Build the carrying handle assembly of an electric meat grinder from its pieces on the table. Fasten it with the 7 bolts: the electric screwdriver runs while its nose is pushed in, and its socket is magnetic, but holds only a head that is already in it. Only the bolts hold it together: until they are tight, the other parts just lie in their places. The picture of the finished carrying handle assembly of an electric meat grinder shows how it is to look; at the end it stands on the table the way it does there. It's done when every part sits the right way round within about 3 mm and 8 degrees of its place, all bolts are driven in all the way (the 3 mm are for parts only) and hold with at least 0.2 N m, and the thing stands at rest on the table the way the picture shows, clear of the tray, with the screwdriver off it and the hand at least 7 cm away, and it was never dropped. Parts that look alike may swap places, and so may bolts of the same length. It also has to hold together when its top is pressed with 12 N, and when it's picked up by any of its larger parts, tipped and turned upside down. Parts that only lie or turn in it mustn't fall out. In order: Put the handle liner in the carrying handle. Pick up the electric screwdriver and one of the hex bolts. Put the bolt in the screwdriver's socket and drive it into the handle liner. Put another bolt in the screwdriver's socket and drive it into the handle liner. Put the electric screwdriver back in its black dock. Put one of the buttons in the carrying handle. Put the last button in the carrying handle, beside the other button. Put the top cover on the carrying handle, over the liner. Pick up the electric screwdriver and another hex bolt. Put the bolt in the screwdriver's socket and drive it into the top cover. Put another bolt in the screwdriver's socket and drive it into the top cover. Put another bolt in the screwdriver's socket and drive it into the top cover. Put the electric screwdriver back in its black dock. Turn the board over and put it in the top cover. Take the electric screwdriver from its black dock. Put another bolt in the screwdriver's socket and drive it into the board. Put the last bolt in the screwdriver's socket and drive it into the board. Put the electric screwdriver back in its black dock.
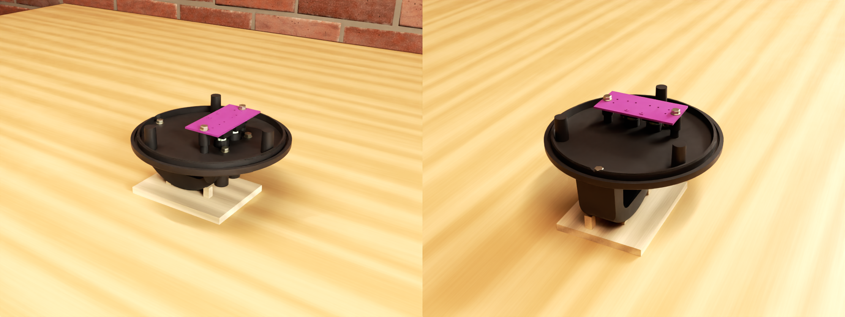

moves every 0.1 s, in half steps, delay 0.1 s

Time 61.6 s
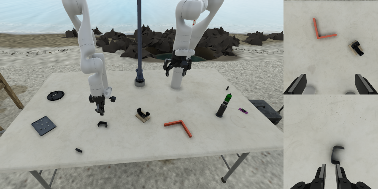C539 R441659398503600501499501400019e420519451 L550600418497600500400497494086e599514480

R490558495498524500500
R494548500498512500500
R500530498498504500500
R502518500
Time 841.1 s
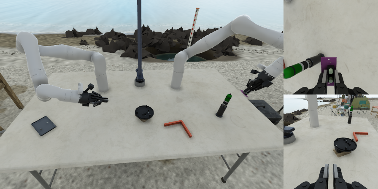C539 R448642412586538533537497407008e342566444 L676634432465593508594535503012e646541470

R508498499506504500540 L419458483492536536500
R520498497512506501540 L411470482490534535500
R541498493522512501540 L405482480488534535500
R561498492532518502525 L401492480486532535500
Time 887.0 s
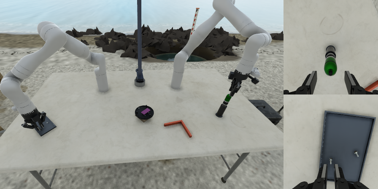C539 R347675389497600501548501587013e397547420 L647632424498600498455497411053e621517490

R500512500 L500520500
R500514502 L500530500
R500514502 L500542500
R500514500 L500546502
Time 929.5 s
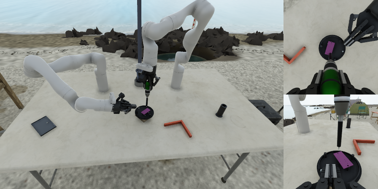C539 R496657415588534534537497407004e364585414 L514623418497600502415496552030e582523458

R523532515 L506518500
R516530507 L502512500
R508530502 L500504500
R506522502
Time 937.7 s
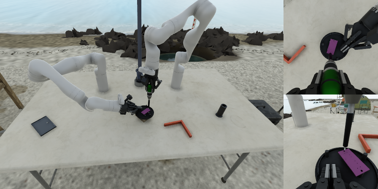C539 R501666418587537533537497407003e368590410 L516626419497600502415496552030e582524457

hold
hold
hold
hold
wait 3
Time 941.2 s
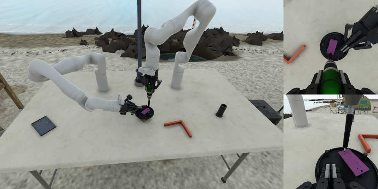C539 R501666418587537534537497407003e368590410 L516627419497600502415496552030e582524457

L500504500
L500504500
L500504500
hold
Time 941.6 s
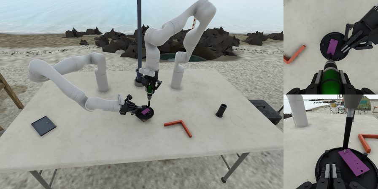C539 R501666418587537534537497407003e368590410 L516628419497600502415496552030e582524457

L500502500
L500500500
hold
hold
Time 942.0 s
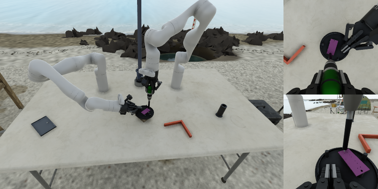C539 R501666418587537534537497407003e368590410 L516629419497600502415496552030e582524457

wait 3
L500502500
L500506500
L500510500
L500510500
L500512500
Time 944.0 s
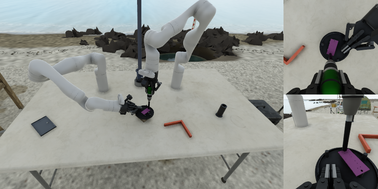C539 R501666419587537534537497407003e368590410 L516630419497600502415497552030e581525456

hold
hold
hold
L500510500
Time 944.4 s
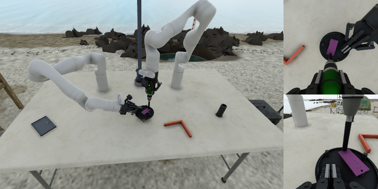C539 R501666419587537534537497407003e368590410 L516630419497600502415496552030e582525456

hold
L500512500
hold
hold
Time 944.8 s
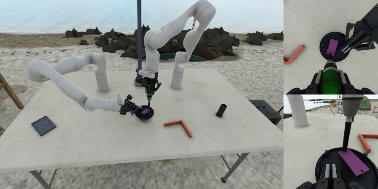C539 R501666419587537534537497407003e368590410 L516631419497600502415497552030e581525456

hold
L500512500
hold
hold
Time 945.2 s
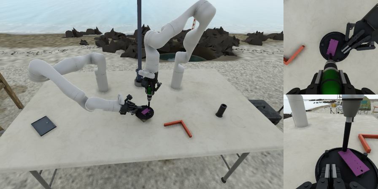C539 R501666419587537534537497407003e368590410 L516631419497600502415497552030e581525456

hold
hold
hold
hold
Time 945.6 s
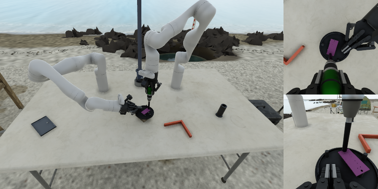C539 R501666419587537534537497407003e368590410 L516631419497600502415497552030e581525456

L502512500
hold
hold
hold
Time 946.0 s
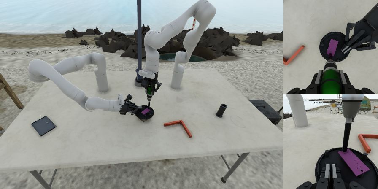C539 R501666419587537534537497407003e368590410 L516631419497600502415496552030e581525456

L500510500
hold
hold
hold
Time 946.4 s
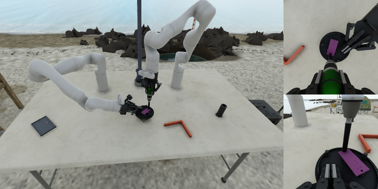C539 R501666419587537534537497407003e368590410 L516631419497600502415497552030e581525456

hold
hold
L502510500
hold
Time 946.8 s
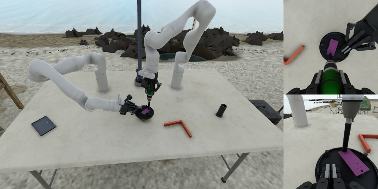C539 R501666419587537534537497407003e368590410 L516631419497600502415496552030e581525456

L502512500
hold
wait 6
Le516516475
hold
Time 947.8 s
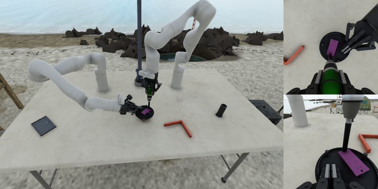C539 R501666419587537534537497407003e368590410 L516632419497600502415496552030e581525456

hold
hold
hold
hold
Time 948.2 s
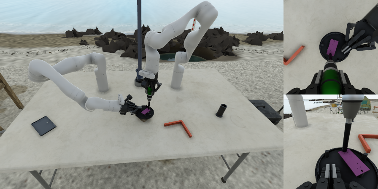C539 R501666419587537534537497407003e368590410 L516632419497600502415496552030e583527453

hold
hold
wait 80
L500510500
L500504500
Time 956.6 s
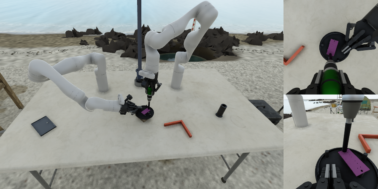C539 R502666419587536534537497407003e368590410 L516632419497600502415496552030e583527453

L500494500
L500480502
R498510500 L500468502
R498506500 L500452502
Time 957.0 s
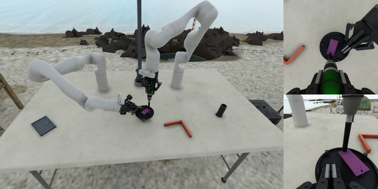C539 R501666419587536534537497407003e368590410 L516629419497600502415496552030e584526454

R498504500500500504503 L500456500
L500468498
L500480500
L500492500
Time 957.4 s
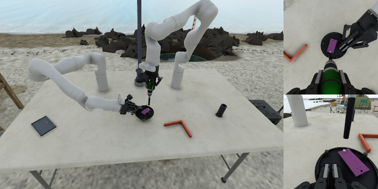C539 R502666418586537533537497407007e369589410 L516621419497600502415496552030e584524457

R494498500
R488486497
R478472495502502502500
R468462492506506504500
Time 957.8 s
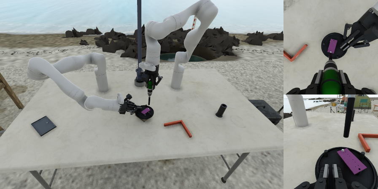C539 R499663418586538533536498407008e367586412 L516621419497600502415496552030e584524457

R455462489513510511505
R439468486523514517500
R423478487535520524500
R409494488542528529497
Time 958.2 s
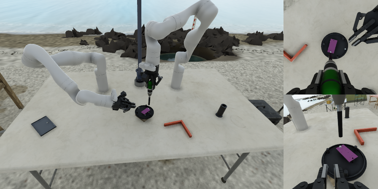C539 R486657415585544530525518405013e364569421 L516621419497600502415496552030e584524457

R401502488546532533500
R397508488548536535500
R399508488548538535500
R399508488546540533500
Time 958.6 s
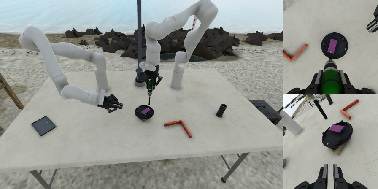C539 R463659413580555525491552415010e366552432 L516621419497600502415496552030e584524457

R399506486544542533500
R397508486544544533500
R399508486544544533500
R399508486542546533500
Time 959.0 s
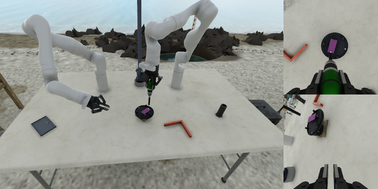C539 R439661411573566520453569445010e371541439 L516621419497600502415496552030e584524457

R399508488540548531500
R399508488538548528500
R401508488536548528500
R403506486534550528500
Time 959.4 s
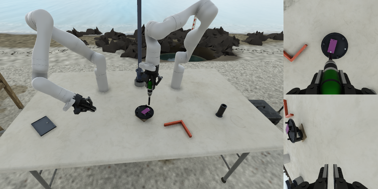C539 R417662409564575515425565488010e375536442 L516621419497600502415496552030e584524457

R403506486532552528500
R401506486530554528500
R399508488530556526500
R397506488528556526500
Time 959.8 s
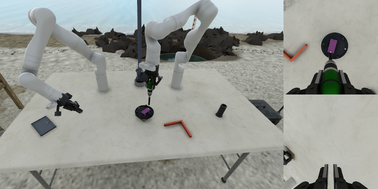C539 R398662408554583510418550529010e378534443 L516621419497600502415496552030e584524457

R395506487526558526500
R397506488527560524500
R399508488525562522500
R401510488521560521500
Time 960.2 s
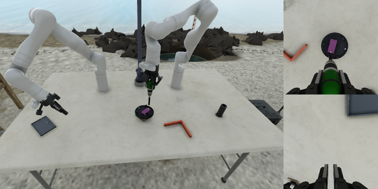C539 R375663407543590506435526571010e379534441 L516621419497600502415496552030e584524457

R403510488519560521500
R409514488517558519500
R417518489513552517500
R434530492509540513500
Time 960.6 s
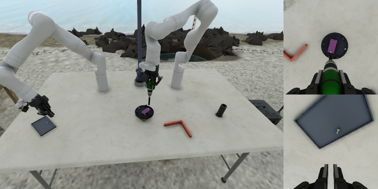C539 R356664405531595502470508595010e378538438 L516621419497600502415496552030e584524457

R452536493505528510500
R474540496504518506500
R488536499502508504500
R498528502
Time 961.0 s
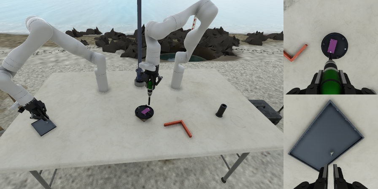C539 R348673404525597501489502599010e375544432 L516621419497600502415496552030e584524457

R500516500
R500506500
R500502500
hold
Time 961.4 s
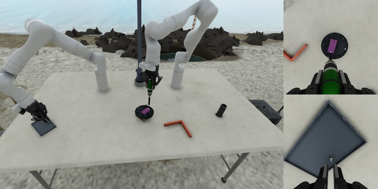C539 R348675404525597501489502599010e375545432 L516621419497600502415496552030e584524457

hold
hold
hold
hold
R500500500
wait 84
R500502500500502498500
R500504500500502496500
R500508502500502492500
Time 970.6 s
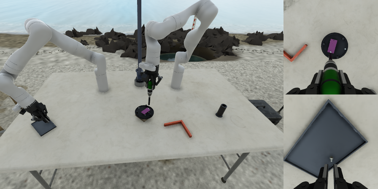C539 R348675404526597501490502599010e374546432 L516621419497600502415496552030e584524457

R502512502501504490500
R502516502500504492500
R502516500
R500510500
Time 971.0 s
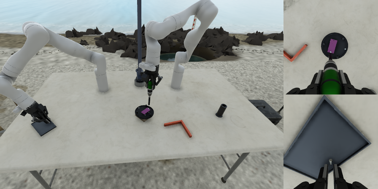C539 R348678405531595500492502600010e370549431 L516621419497600502415496552030e584524457

R500508500
R500504500500500498500
hold
R500504500500500500495
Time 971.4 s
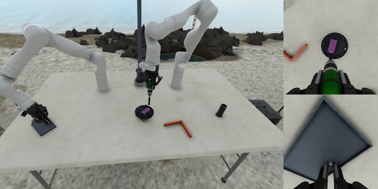C539 R348679405532595500492502600010e369550431 L516621419497600502415496552030e584524457

R502504500500500500495
R502504500500500500495
R500504500500500500495
hold
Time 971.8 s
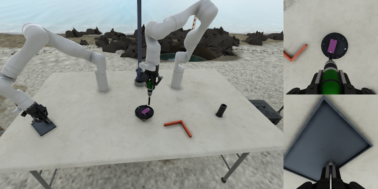C539 R348679405532595500492502600002e369550431 L516621419497600502415496552030e584524457

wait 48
R502502500
R502498500
R502486500
R502474500500498500500
R510464499496490500500
